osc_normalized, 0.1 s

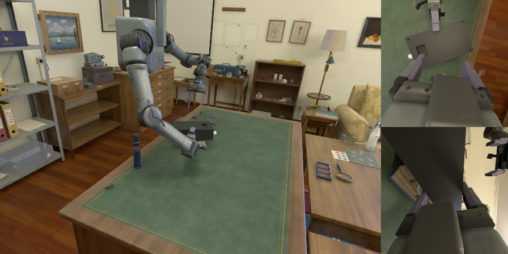R 305 12 110, -4 100 0, 1 0 100, 79. L 285 145 289, -9 -45 -89, -98 19 0, 94. Base. Camera 469 -1333 750, -12 91 -40, 99 15 5

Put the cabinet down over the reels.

[0.009, 0.004, -0.034, 0.000, 0.000, 0.000, -0.46, 0.000, 0.000, 0.000, 0.000, 0.000, 0.000, -1.00, 0.000, 0.000, 0.000]
